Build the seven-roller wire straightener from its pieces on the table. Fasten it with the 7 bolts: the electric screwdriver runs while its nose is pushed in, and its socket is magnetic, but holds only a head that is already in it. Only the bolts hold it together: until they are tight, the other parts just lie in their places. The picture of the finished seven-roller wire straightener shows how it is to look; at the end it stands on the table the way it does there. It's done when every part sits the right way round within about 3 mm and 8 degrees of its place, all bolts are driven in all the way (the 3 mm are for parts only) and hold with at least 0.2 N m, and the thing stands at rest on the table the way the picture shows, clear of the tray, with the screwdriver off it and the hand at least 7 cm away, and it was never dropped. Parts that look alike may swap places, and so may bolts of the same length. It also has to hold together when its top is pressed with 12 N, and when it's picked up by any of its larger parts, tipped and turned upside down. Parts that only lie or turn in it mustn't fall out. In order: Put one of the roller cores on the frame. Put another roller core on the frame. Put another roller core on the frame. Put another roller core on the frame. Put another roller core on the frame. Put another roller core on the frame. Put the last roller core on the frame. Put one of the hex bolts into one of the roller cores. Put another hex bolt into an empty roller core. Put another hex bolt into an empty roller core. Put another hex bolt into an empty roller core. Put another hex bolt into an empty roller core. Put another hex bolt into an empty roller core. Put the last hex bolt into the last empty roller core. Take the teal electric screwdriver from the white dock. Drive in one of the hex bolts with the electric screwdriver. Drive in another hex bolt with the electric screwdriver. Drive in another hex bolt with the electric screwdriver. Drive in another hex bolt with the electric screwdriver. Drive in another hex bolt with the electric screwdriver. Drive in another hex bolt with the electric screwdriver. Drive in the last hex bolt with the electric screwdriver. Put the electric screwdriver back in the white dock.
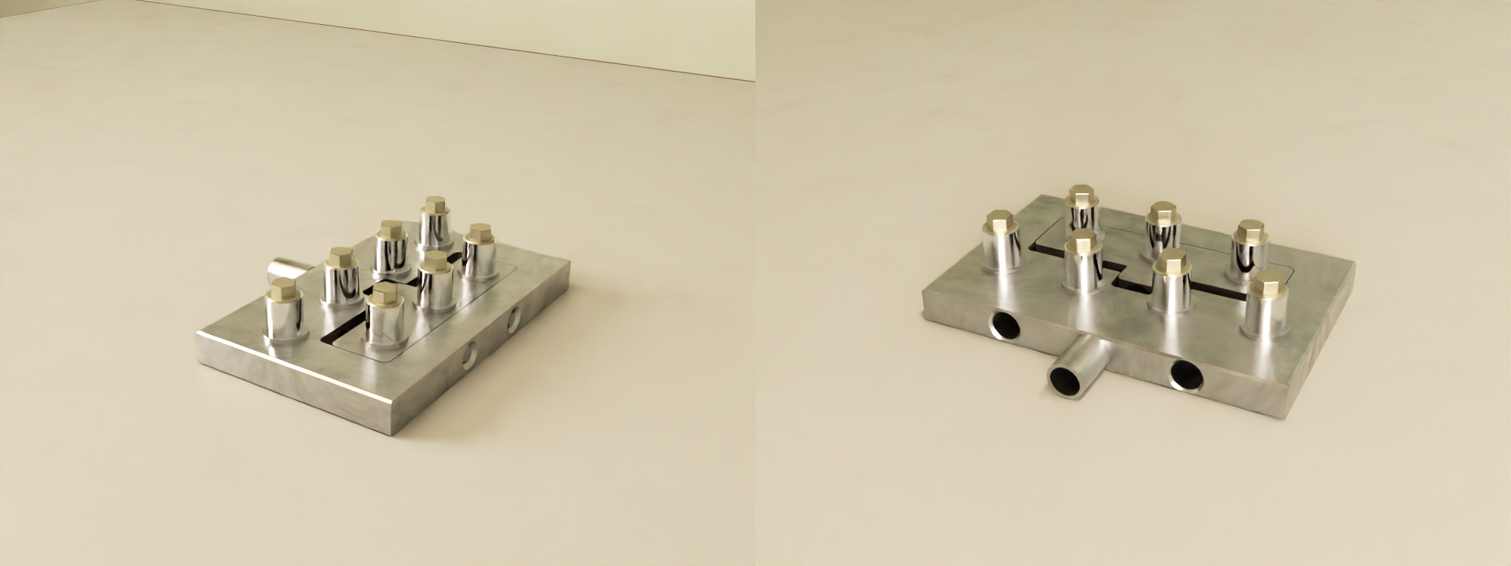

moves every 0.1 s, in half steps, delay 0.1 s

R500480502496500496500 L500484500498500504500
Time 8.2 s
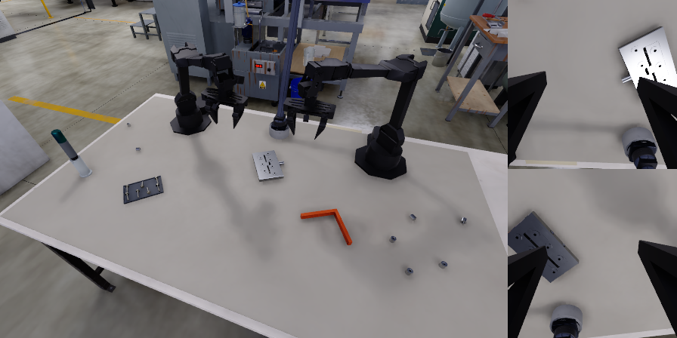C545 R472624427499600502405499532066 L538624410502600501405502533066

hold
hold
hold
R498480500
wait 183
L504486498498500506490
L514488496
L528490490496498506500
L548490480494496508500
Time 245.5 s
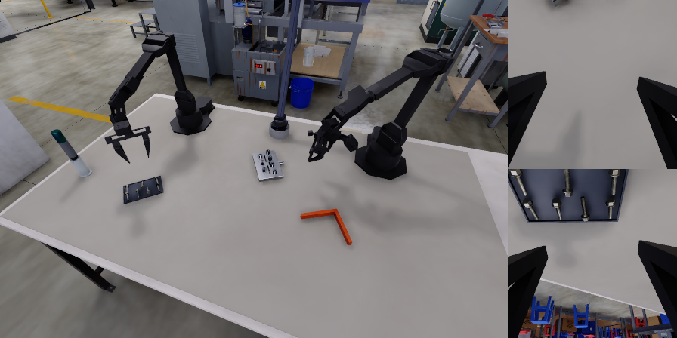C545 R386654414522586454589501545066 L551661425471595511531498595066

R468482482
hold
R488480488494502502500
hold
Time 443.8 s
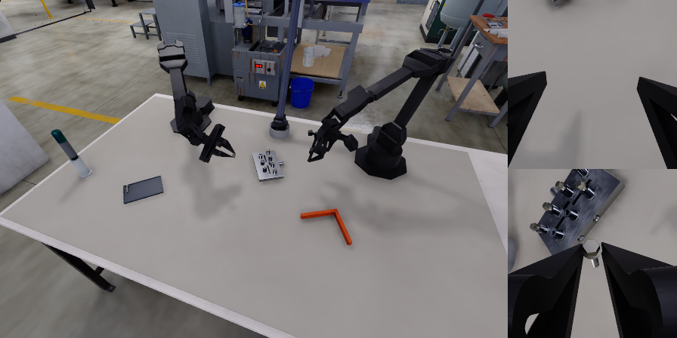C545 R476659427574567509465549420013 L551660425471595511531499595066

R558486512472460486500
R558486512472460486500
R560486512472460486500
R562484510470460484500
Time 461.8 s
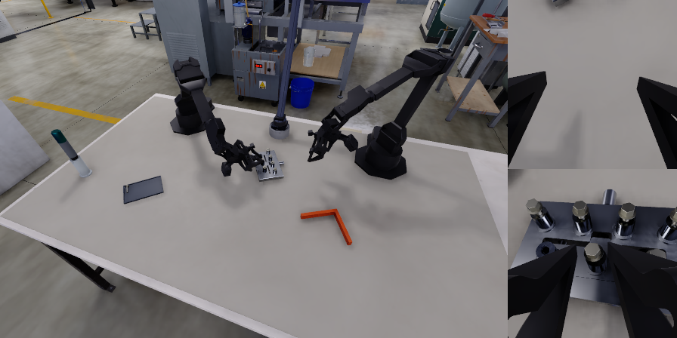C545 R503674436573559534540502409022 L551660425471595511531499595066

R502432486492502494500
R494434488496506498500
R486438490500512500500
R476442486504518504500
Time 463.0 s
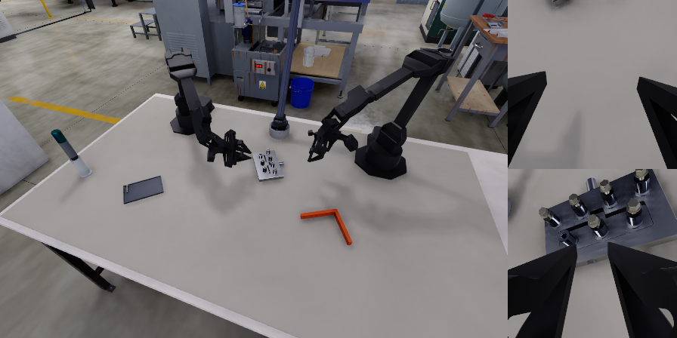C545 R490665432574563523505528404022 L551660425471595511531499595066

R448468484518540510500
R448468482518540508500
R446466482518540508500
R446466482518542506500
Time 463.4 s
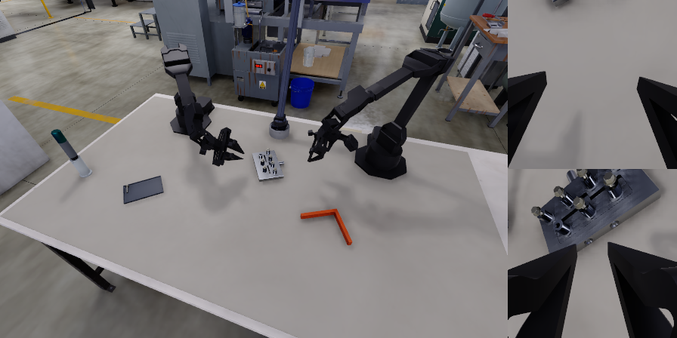C545 R483664431574566516483541410022 L551660425471595511531499595066

R446466482518542506500
R446468482518542506500
R446470482518542506500
R446472482518542506500
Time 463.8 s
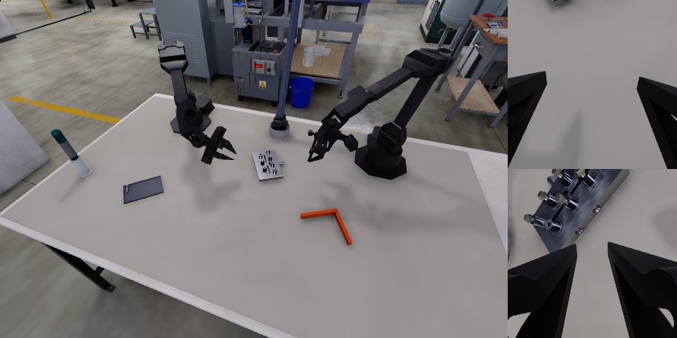C545 R475663429573568508462551423022 L551660425471595511531499595066

R446474482518542504500
R446476484518542504500
R446478484518542504500
R446480484518542504500
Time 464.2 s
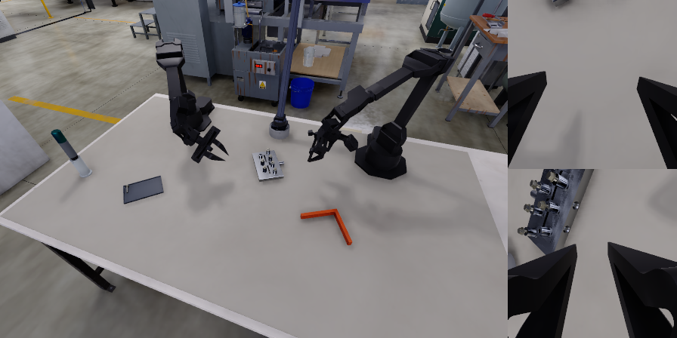C545 R467663427572570501444559441022 L551660425471595511531499595066

R446482482518542502500
R446482482518542502500
R446480482518544502500
R446480484518544502500
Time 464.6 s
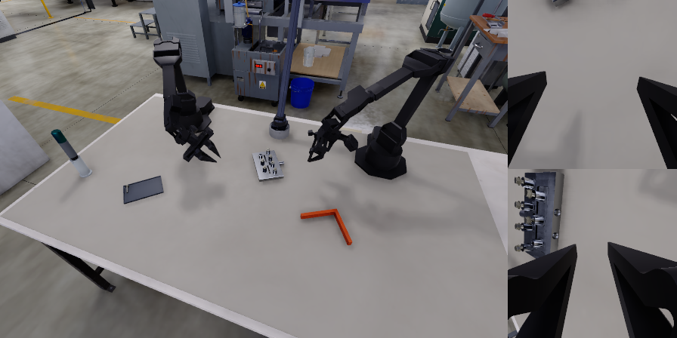C545 R459663425569572495432564464022 L551660425471595511531499595066

R446480486518544502500
R444482486516542500500
R444480484516542500500
R444480482516544500500
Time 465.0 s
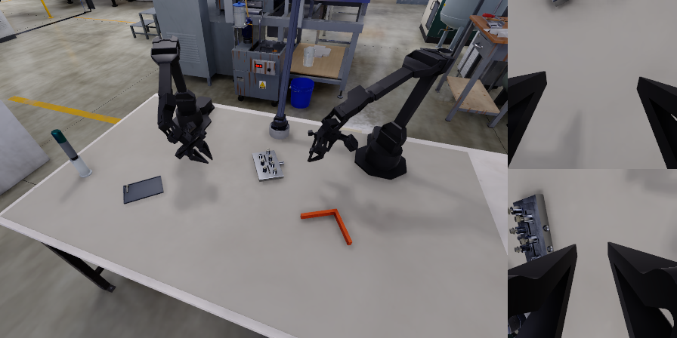C545 R451664423566574489425566489022 L551660425471595511531499595066

R444480482516544498500
R446480484516544498500
R446480484516544498500
R446480484514544498500
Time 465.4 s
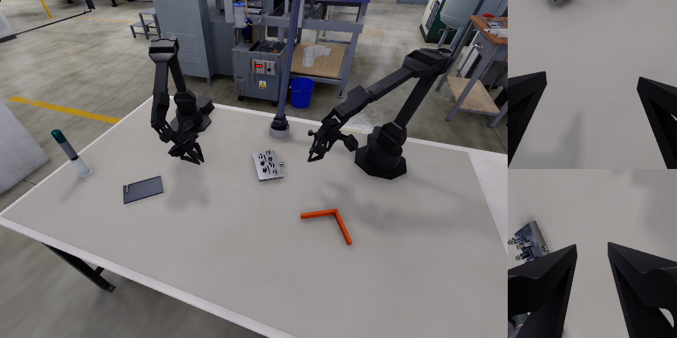C545 R443664421563575483426566515022 L551660425471595511531499595066

R446482484514544498500
R446482486514544498500
R446482486514546496500
R446482486514546496500
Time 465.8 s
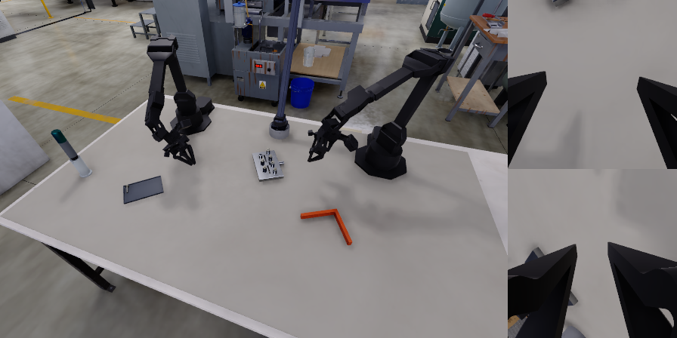C545 R435664420559577477433563540022 L551660425471595511531499595066

R444482484514546496500
R444484484514544496500
R442482484512544496500
R442480480510544494500
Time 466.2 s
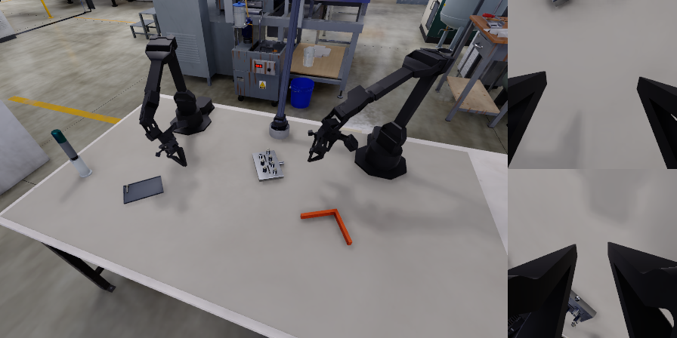C545 R427665418555579472448559562022 L551660425471595511531499595066

R442480478510544494500
R442484476512546494500
R442486476512546494500
R442486476512546494500
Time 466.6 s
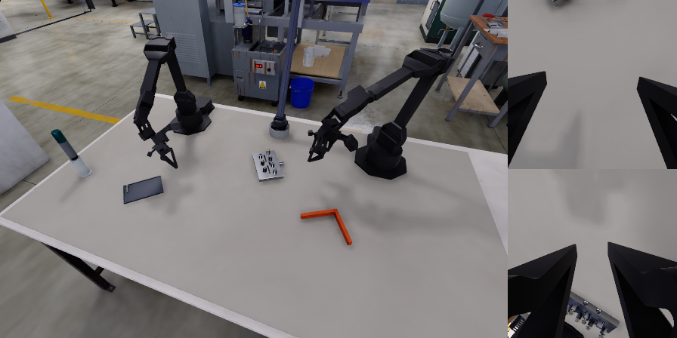C545 R419665416551580467467553578022 L551660425471595511531499595066

R440488478510544494500
R440490478510544494500
R438490478510544492500
R438490476510544492500
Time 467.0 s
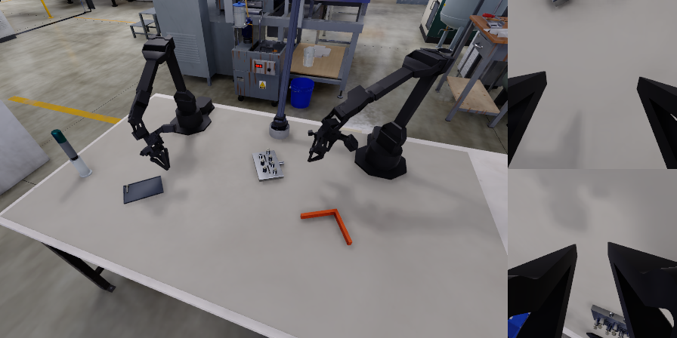C545 R411666415545581463489546588022 L551660425471595511531499595066

R438490478510546492500
R440490478508546492500
R440490478508546492500
R440492478508544492500
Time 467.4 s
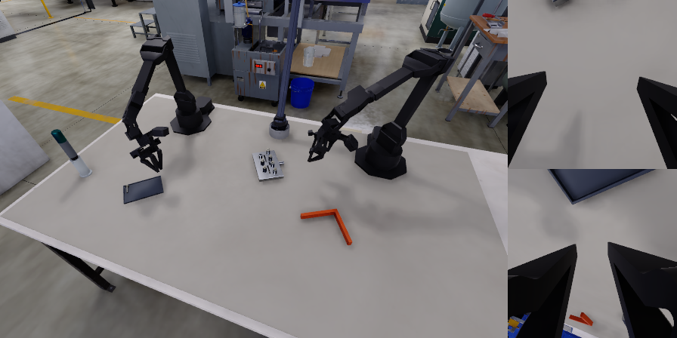C545 R403666413540582459513539591022 L551660425471595511531499595066

R438494478508544490500
R438496478508546490500
R438496478508546490500
R438496476508546490500
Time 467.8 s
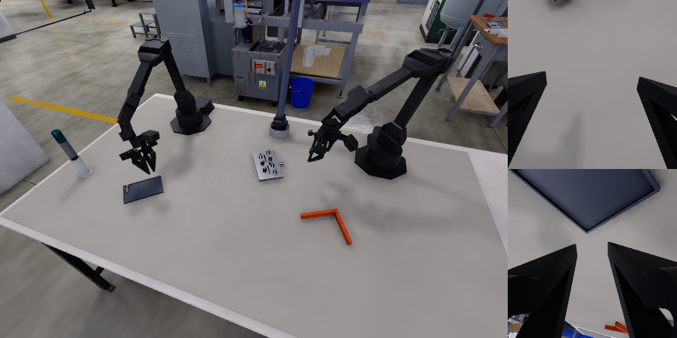C545 R395668411535583456537530588022 L551660425471595511531499595066

R438496476508546490500
R436496476506546490500
R436496478506546490500
R434496478506544490500
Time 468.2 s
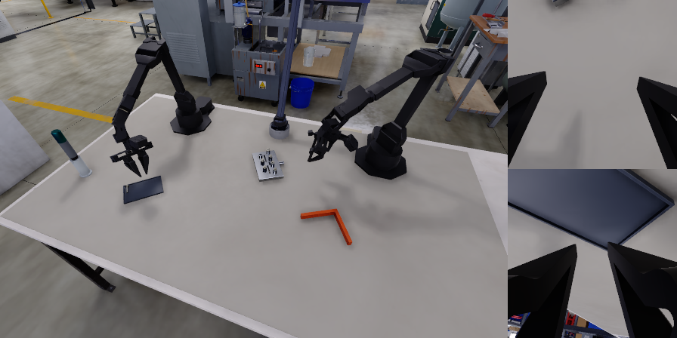C545 R387670409530584454560521577022 L551660425471595511531499595066

R432496480506544490500
R432496480504544490500
R432496482502544490500
R434496482502544490500
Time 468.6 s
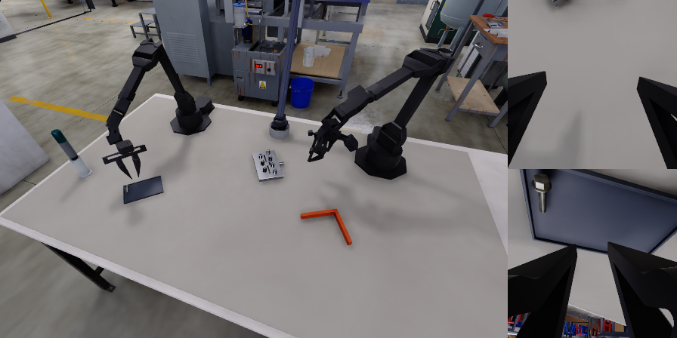C545 R378672408524585453578512562022 L551660425471595511531499595066

R436498482502542490500
R442500482502538492500
R450502484500532494500
R460502484498526496500
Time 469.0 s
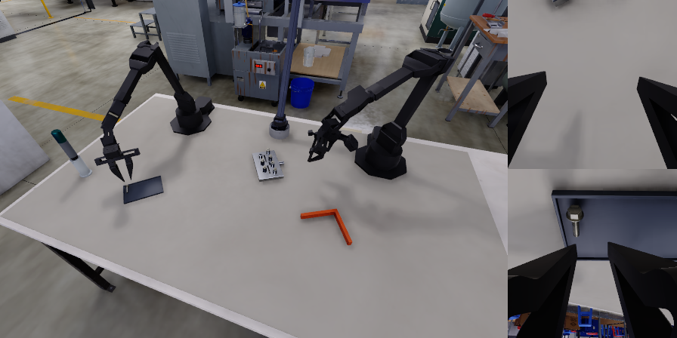C545 R370674406519585452590504544022 L551660425471595511531499595066

R470502488498518496500
R482504492
R490502496498506500500
R494498496
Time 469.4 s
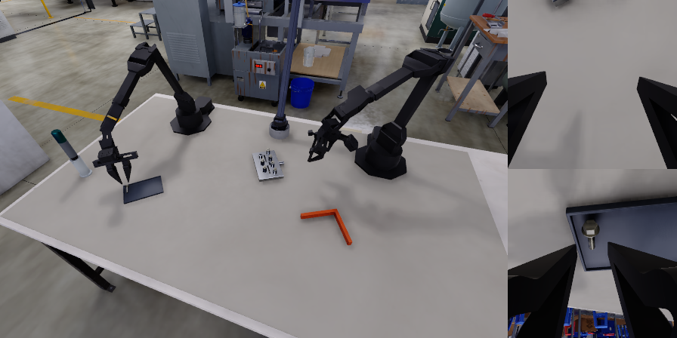C545 R367677406518585451593501536022 L551660425471595511531499595066

hold
hold
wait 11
R498494496
R502498494
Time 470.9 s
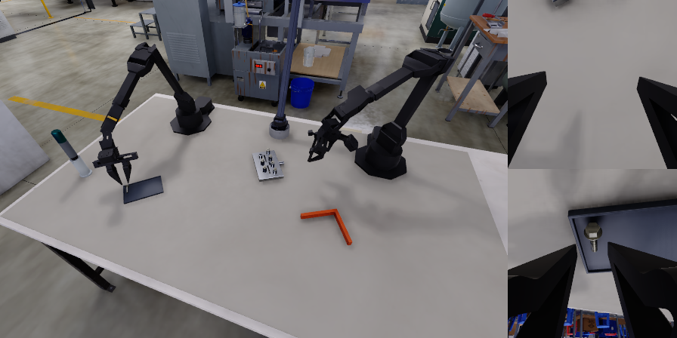C545 R367678406517585451594502535022 L551660425471595511531499595066

R506504492
R508508492
R508508492
R508506492
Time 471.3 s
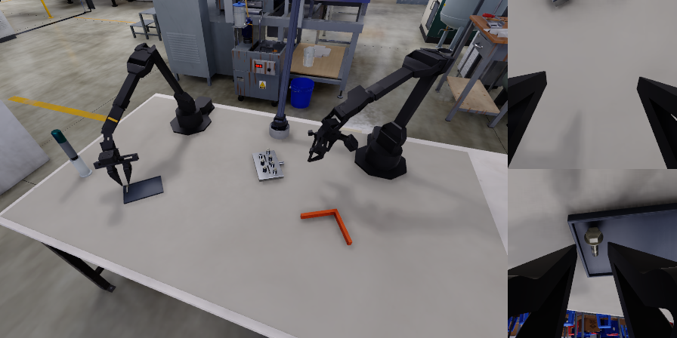C545 R367680406516586451594502534022 L551660425471595511531499595066

R502502492
R496498492
R490494490
hold
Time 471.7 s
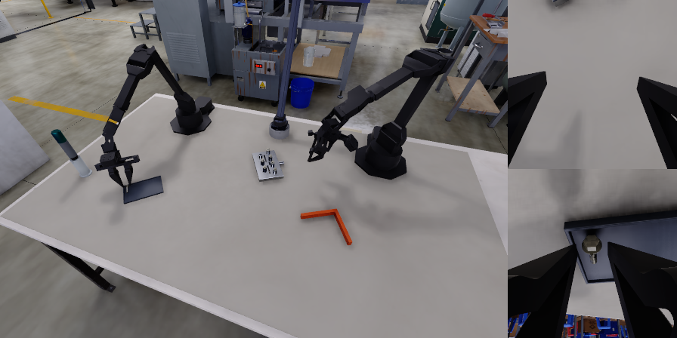C545 R367682406517586451594501534022 L551660425471595511531499595066

R488486488
hold
R488486490
hold
R488486490496500502478
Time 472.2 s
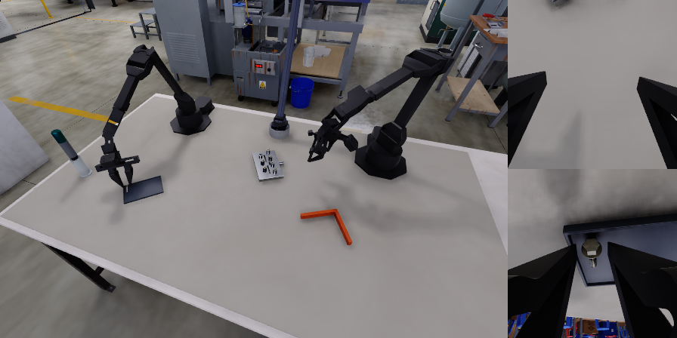C545 R367682405517586452594501535022 L551660425471595511531499595066

hold
hold
hold
hold
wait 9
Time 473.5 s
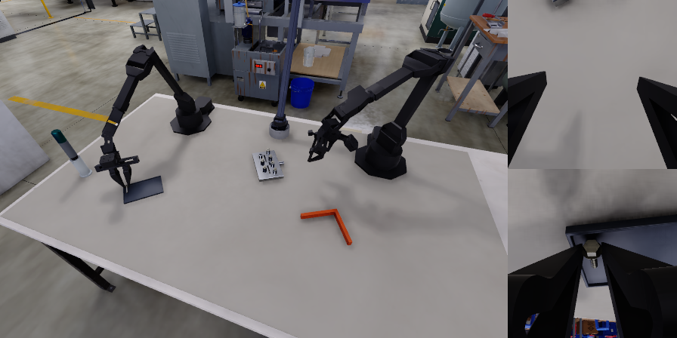C545 R367683405518586452594500535013 L551660425471595511531499595066

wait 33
R492476490494502502500
R490460486492502504500
R490448486490502504500
R490440486
R496434488490496506500
R506438494492492506500
R518440498492484508500
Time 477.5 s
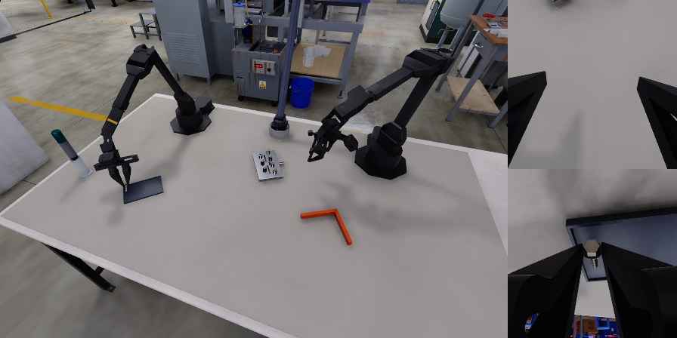C545 R367680405518586452594500535013 L551660425471595511531499595066

R528440498490478510500
R540444500488470512500
R550450502486464514500
R554454504484460516500
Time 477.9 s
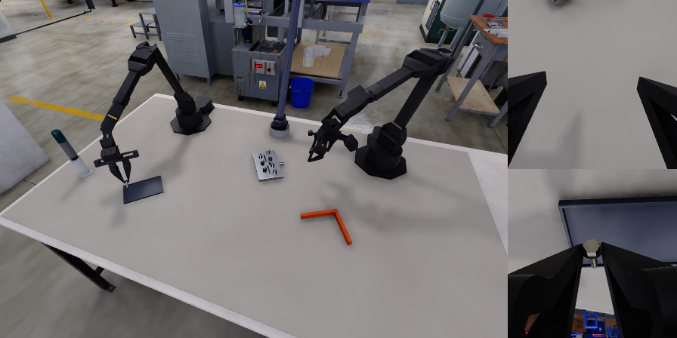C545 R370676406520586452590504544013 L551660425471595511531499595066

R556456506484458516500
R558458508484456516500
R560458508484456516500
R560458510482456516500
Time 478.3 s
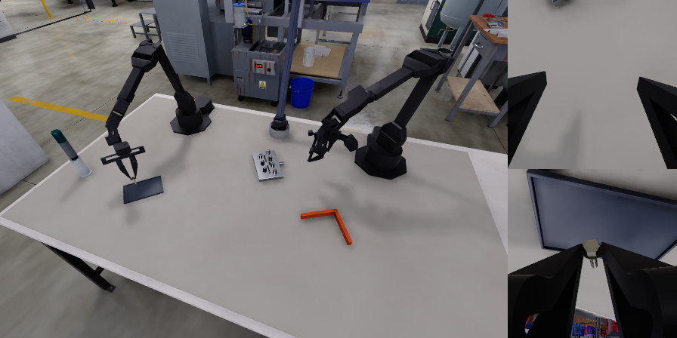C545 R378673408524585453577513562013 L551660425471595511531499595066

R558458510480456516500
R558460512480456516500
R556460512480456516500
R556462510480456514500
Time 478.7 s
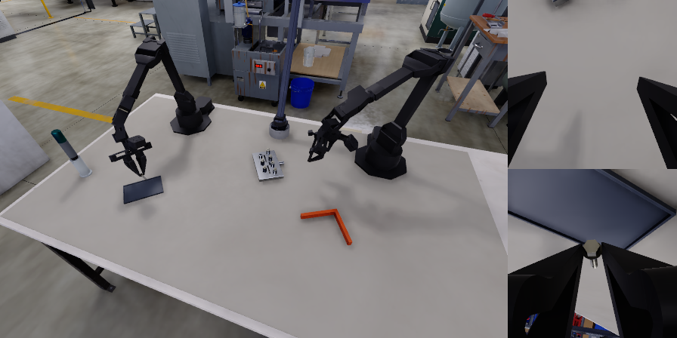C545 R386670411529584453558524578013 L551660425471595511531499595066

R556460510480456514500
R556462510480456514500
R558462512478456514500
R558464512478456514500
